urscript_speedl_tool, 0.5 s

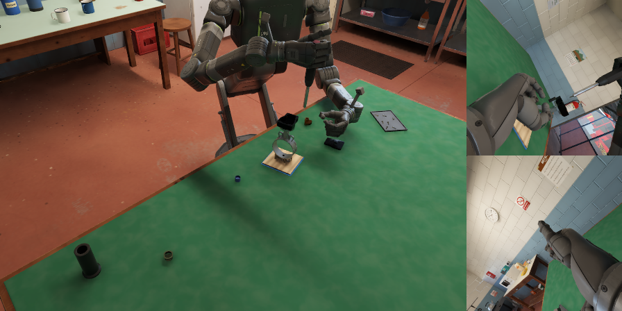R 292 402 1009, 93 -9 35, 34 -11 -93, 0, tips 65 95 80, 22 49 77, 5 45 75, -12 44 74, -29 50 76. L 312 685 1015, -95 -22 -21, -22 -1 98, 4, tips 18 -33 107, 18 -61 108, 6 -44 74, -10 -40 66, -22 -39 59. Base. Camera 835, 0 64 77, 100 0 0

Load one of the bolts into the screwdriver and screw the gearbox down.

speedl(in_tool([-0.030, -0.013, -0.065, 0.16, 0.02, 0.01]), a=5) # right
rq_move(254) # right
set_thumb([0.000, 0.000, 0.000]) # right
set_index([0.000, 0.000, 0.000]) # right
set_middle([0.000, 0.000, 0.000]) # right
set_ring([0.000, 0.000, 0.000]) # right
set_little([0.000, 0.000, 0.000]) # right
speedl(in_tool([0.000, 0.000, 0.000, 0.00, 0.00, 0.00]), a=5) # left
rq_move(245) # left
set_thumb([0.000, 0.000, 0.000]) # left
set_index([0.000, 0.000, 0.000]) # left
set_middle([0.000, 0.000, 0.000]) # left
set_ring([0.000, 0.000, 0.000]) # left
set_little([0.000, 0.000, 0.000]) # left
set_base([0.000, 0.000, 0.000])
